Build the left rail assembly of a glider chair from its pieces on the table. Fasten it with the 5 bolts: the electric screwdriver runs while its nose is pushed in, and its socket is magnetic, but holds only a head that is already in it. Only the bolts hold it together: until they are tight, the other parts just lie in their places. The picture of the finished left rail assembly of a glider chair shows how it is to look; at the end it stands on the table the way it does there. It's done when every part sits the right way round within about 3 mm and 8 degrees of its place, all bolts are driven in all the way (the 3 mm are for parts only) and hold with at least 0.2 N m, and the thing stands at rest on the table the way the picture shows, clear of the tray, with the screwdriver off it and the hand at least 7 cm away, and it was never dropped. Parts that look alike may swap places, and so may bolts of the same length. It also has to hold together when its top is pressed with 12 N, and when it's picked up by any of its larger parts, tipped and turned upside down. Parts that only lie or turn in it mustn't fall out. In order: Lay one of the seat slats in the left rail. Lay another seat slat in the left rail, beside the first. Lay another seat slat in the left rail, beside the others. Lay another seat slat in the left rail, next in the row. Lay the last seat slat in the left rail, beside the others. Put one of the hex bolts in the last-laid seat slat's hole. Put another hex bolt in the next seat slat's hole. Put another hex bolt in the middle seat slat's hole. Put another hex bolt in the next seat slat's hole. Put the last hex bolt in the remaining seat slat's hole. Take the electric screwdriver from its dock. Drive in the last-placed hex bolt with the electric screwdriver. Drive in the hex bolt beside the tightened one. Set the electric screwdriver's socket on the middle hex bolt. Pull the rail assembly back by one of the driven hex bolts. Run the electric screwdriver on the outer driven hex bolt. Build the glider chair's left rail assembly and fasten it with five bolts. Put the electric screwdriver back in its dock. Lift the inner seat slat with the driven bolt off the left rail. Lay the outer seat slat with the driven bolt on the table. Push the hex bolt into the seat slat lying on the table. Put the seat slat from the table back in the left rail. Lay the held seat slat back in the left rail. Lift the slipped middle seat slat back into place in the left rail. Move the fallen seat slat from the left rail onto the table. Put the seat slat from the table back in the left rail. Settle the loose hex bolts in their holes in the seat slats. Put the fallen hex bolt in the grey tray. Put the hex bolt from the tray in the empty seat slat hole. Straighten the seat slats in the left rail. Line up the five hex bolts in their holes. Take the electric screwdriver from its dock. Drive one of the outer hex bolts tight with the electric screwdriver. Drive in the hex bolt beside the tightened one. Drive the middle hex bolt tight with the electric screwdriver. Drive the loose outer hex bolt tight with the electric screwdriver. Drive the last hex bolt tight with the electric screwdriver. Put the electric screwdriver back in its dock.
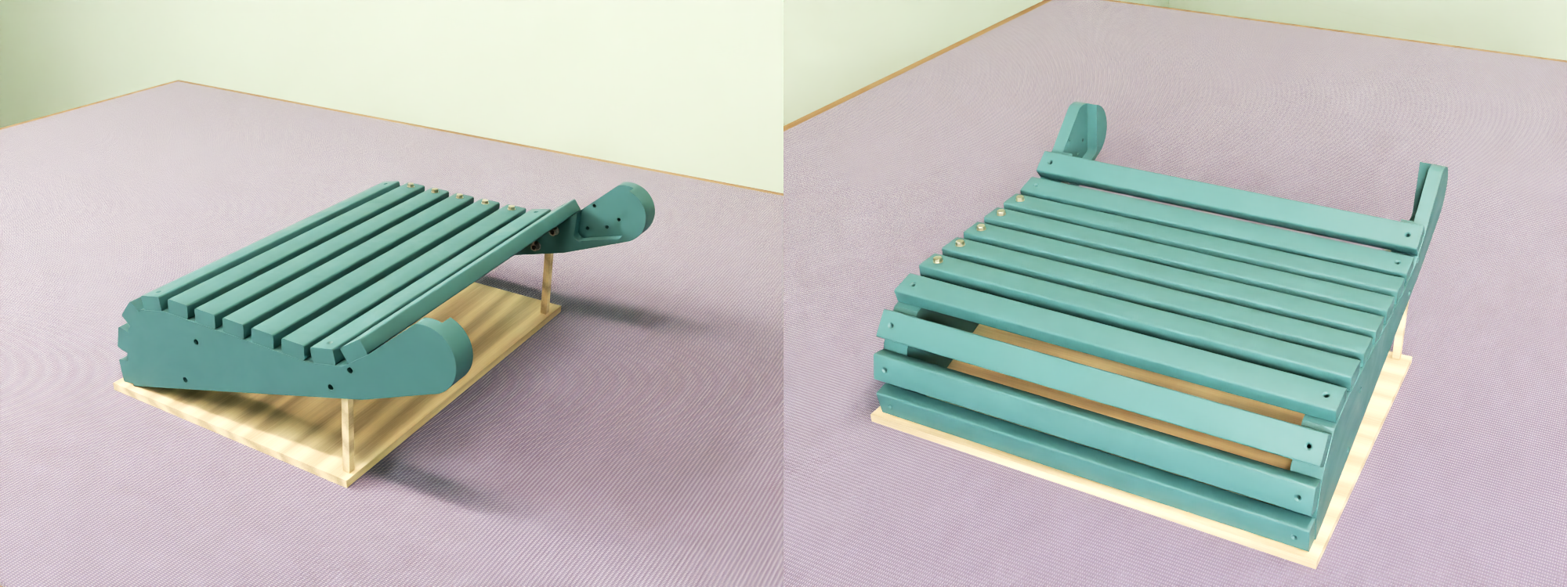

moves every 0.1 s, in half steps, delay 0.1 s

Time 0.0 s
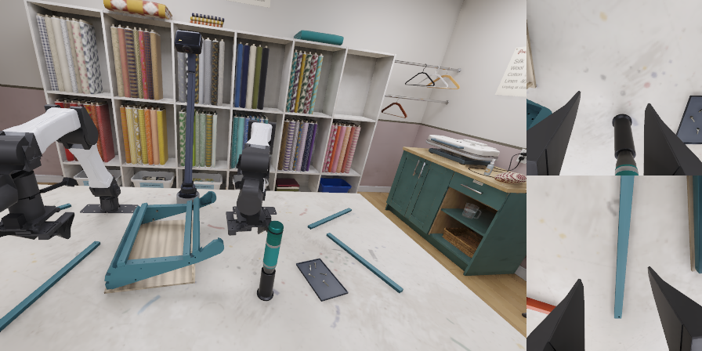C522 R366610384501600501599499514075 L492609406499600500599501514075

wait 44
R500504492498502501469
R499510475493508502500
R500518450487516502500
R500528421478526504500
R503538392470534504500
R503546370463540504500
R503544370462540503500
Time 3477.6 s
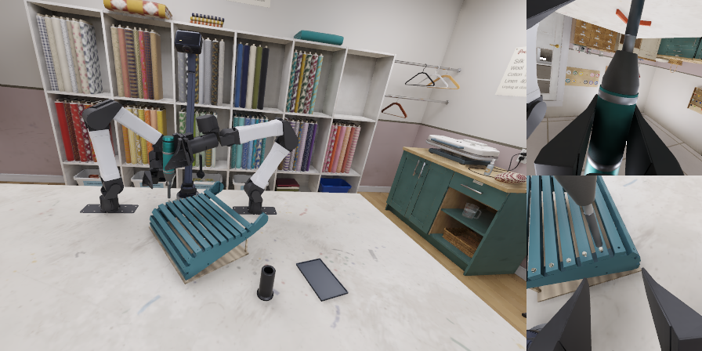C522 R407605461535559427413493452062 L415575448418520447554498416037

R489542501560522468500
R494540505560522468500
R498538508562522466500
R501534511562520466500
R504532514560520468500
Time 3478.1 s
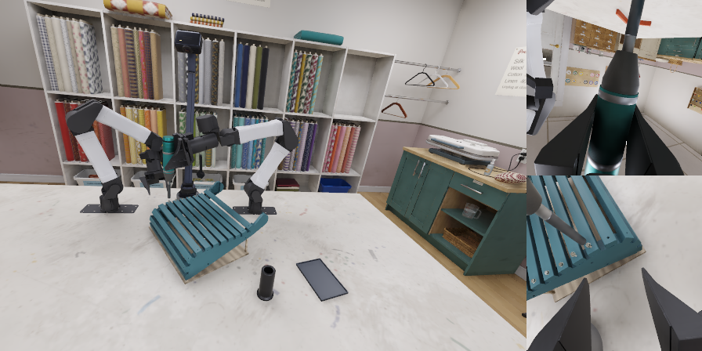C522 R406610460539571442409521464062 L415575448418520447554498416037

R506526514552516472500
R506524514544514478500
hold
hold
hold
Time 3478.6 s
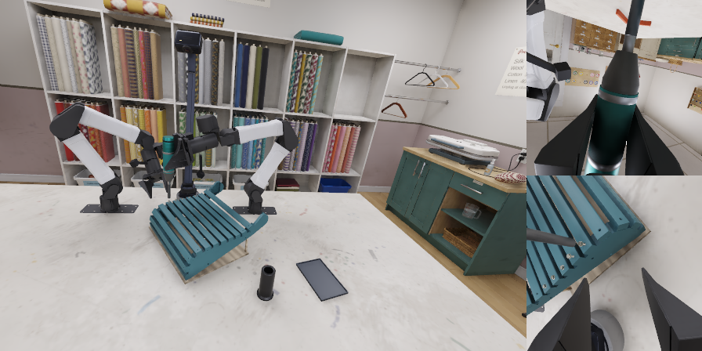C522 R406612461546577457411542479062 L415575448418520447554498416037

hold
hold
hold
hold
hold
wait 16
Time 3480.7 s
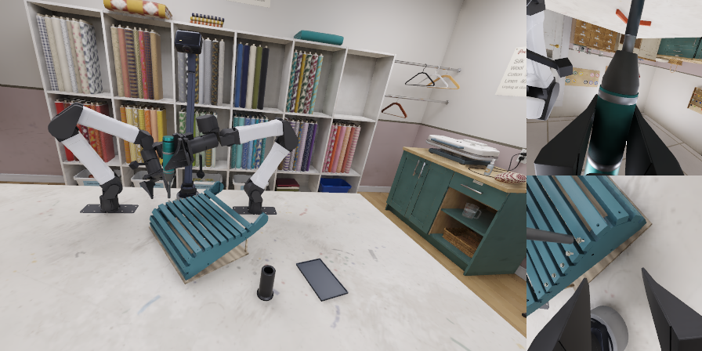C522 R407613462547578460412544482062 L415575448418520447554498416037

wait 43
L485414494
L483414493
L481416492
L479418492490500528500
L478420491
L478422491
hold
hold
hold
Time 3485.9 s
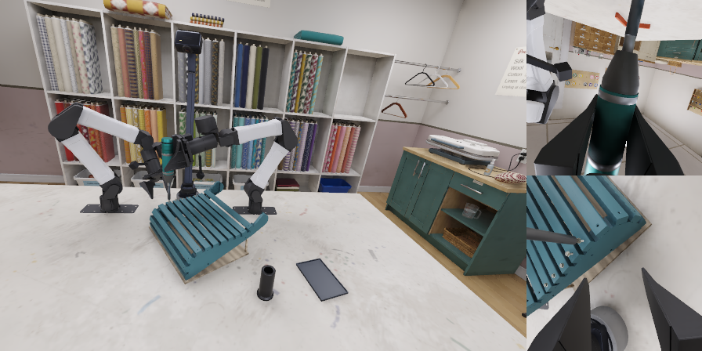C522 R407613462547578460412544482062 L415577448418522447554497416037

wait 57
L481410492
L483404493487500531500
L487400494484500533500
hold
hold
hold
hold
hold
L486402492
L488408492487500531500
L487414494489500530500
L487416494
hold
hold
hold
hold
hold
hold
hold
hold
hold
hold
hold
hold
hold
hold
hold
hold
hold
hold
hold
hold
hold
hold
hold
hold
hold
hold
hold
hold
hold
hold
hold
hold
hold
hold
hold
hold
hold
hold
hold
hold
hold
hold
hold
hold
hold
hold
hold
hold
hold
hold
hold
hold
hold
hold
hold
hold
L485414494
L481414492
L479414492
L478416491
L478418491490500528500
L479420492
L479420492490500528500
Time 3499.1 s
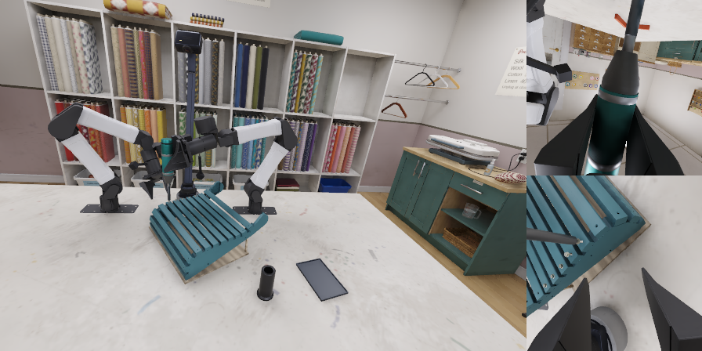C522 R406613462547578460412544482062 L414577447418523447554497416037

L481420492490500528500
L481424492490500526500
L481428492
L481430492491500524500
L479434492
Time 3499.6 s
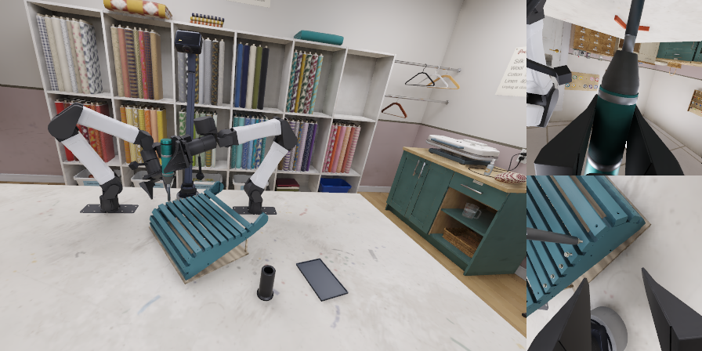C522 R406613462547578460412544482062 L414578447418523447553497416037

L479436492491500522500
hold
hold
hold
hold
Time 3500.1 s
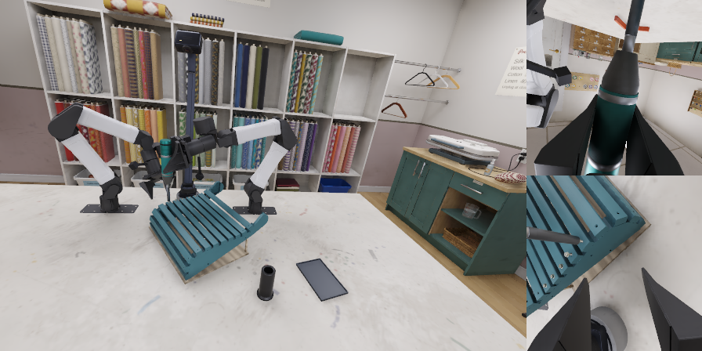C522 R406613462547578460412544482062 L414578447418524447553496416037

hold
hold
hold
hold
hold
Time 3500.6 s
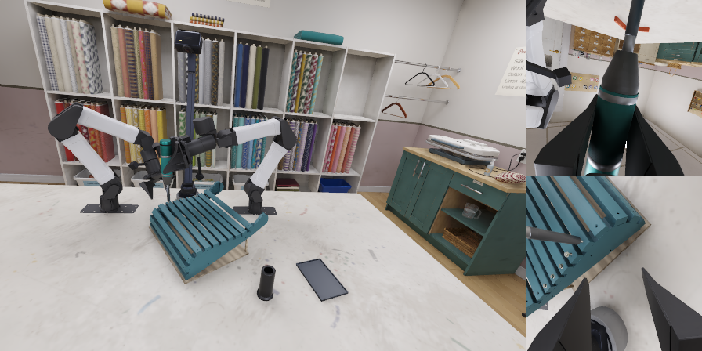C522 R406613462547578460412544482062 L414578447418524447553496416037

hold
hold
hold
hold
hold
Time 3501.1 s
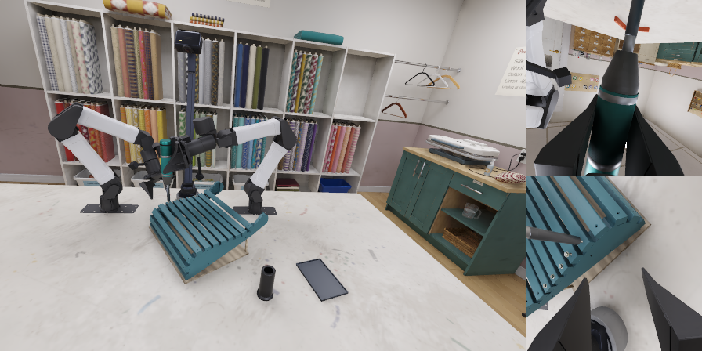C522 R406613462547578460412544482062 L414578447418524447553496416037

hold
hold
hold
hold
hold
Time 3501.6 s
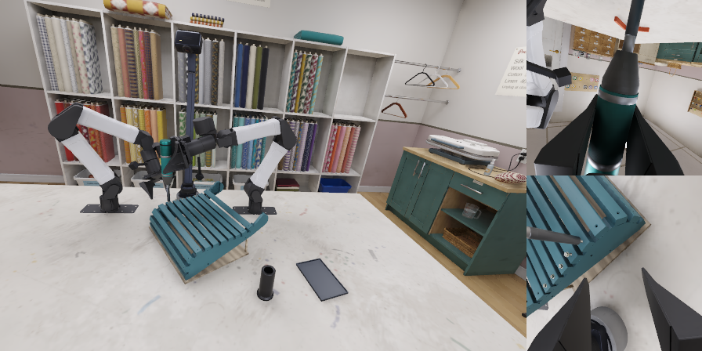C522 R406613462547578460412544482062 L414578447418524447553496416037

hold
hold
hold
hold
hold
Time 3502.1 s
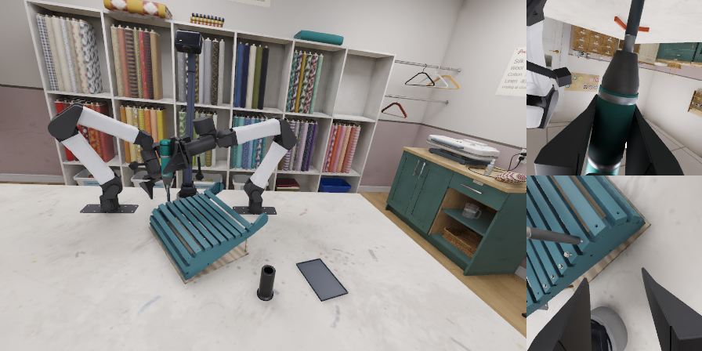C522 R406613462547578460412544482062 L414578447418524447553496416037

hold
hold
hold
hold
hold
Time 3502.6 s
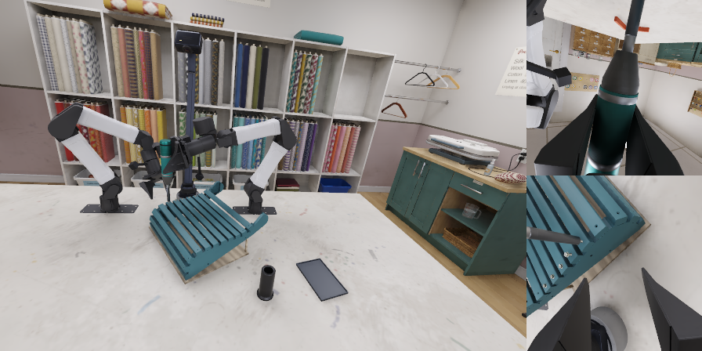C522 R406613462547578460412544482062 L414578447418524447553496416037

hold
hold
hold
hold
hold
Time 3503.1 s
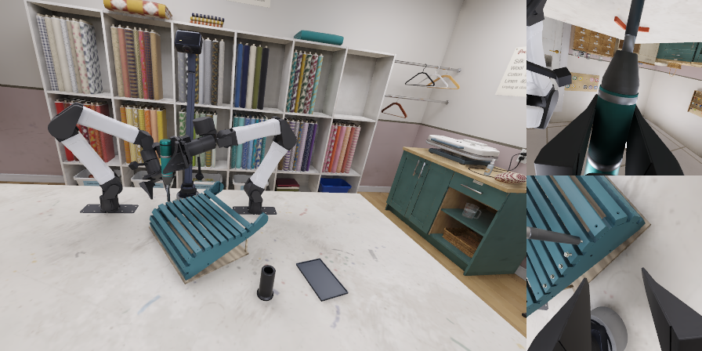C522 R406613462547578460412544482062 L414578447418524447553496416037

hold
hold
hold
hold
hold
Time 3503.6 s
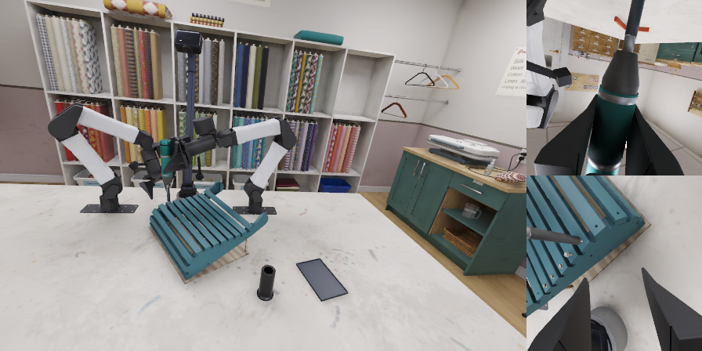C522 R406613461547578460412544482062 L414578447418524447553496416037

hold
hold
hold
hold
hold
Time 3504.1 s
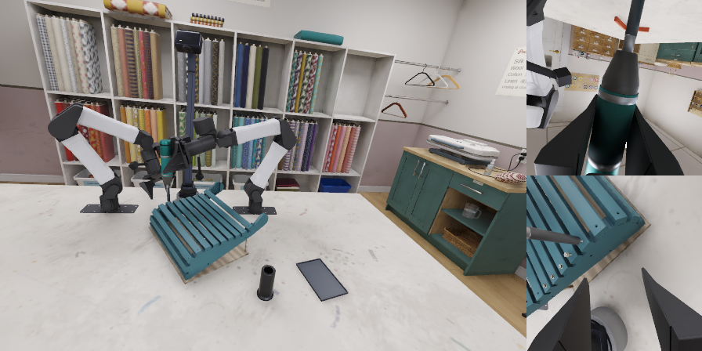C522 R406613461547578460412544482062 L414578447418524447553496416037

hold
hold
hold
hold
hold
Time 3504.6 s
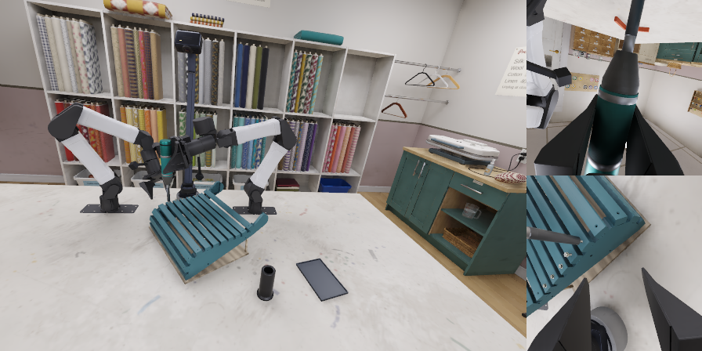C522 R406613461547578460412544482062 L414578447418524447553496416037

hold
hold
hold
hold
hold
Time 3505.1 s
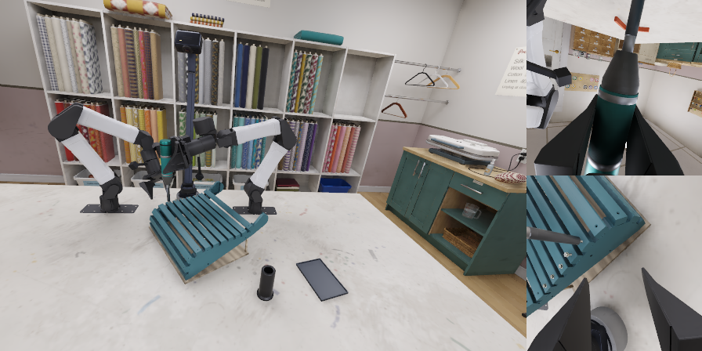C522 R406613461547578460412544482062 L414578447418524447553496416037

hold
hold
hold
hold
hold
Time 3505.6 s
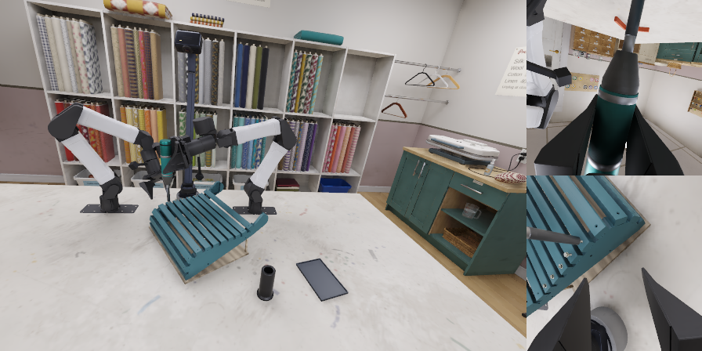C522 R406613461547578460412544482062 L414578447418524447553496416037

hold
L489428495
L493426496
L496424499
hold
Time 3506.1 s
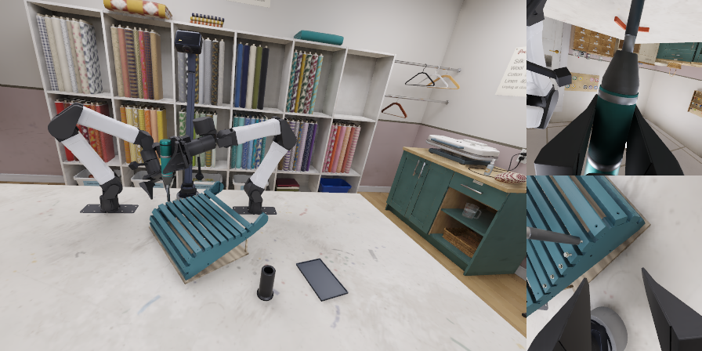C522 R406613461547578460412544482062 L414578447418524447553496416037

L496426499
hold
hold
hold
hold
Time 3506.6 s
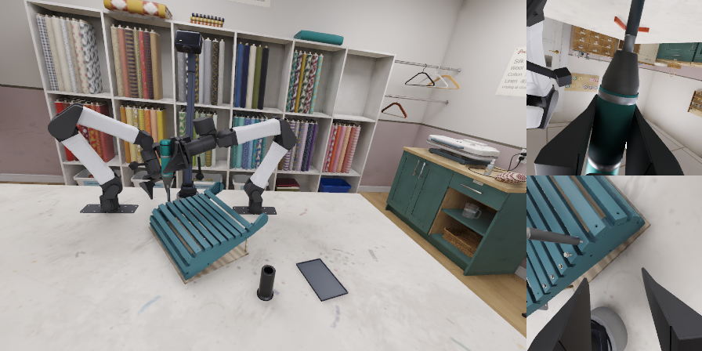C522 R406613461547578460412544482062 L414578448418524447553496415037

hold
hold
hold
hold
hold
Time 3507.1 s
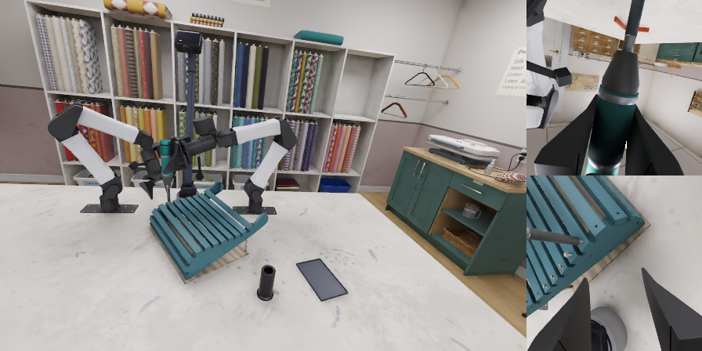C522 R406613461547578460412544482062 L414578448418524447553496415037

hold
hold
hold
hold
hold
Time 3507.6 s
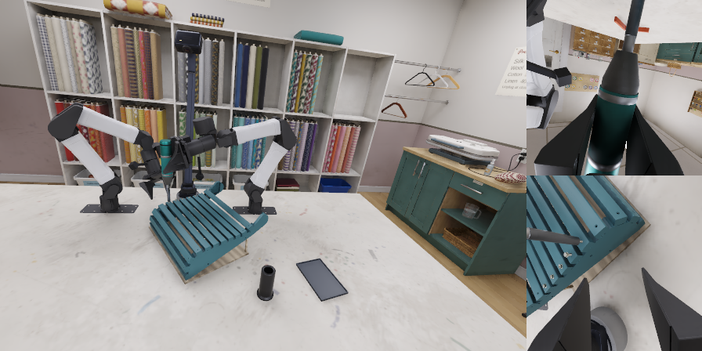C522 R406613461547578460412544482062 L414578448418524447553496415037

hold
hold
hold
hold
hold
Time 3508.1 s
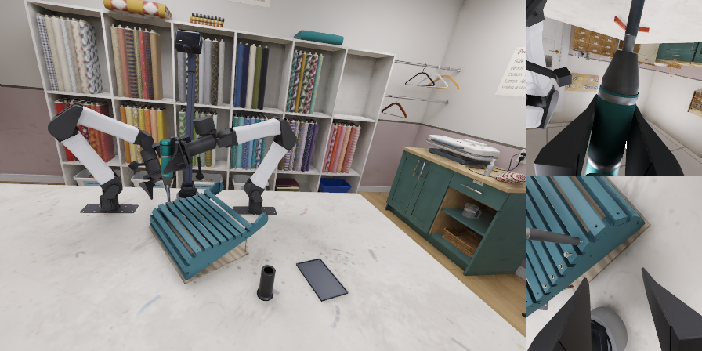C522 R406613461547578460412544482062 L414578448418524447553496415037

hold
hold
hold
hold
hold
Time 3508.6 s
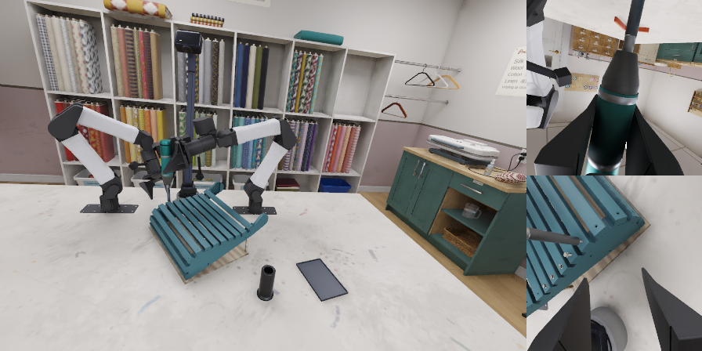C522 R406613461547578460412544482062 L414578448418524447553496415037

hold
hold
hold
hold
hold
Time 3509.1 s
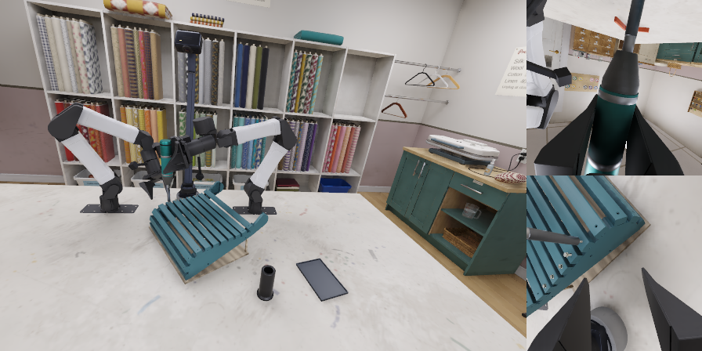C522 R406613461547578460412544482062 L414578448418524447553496415037

hold
hold
hold
hold
hold
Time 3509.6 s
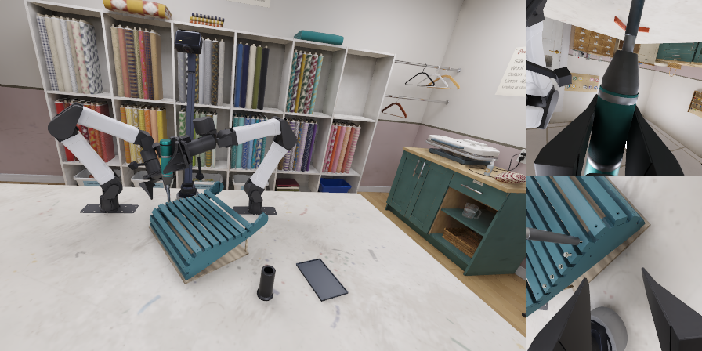C522 R406613461547578460412544482062 L414578448418524447553496415037

hold
hold
hold
hold
hold
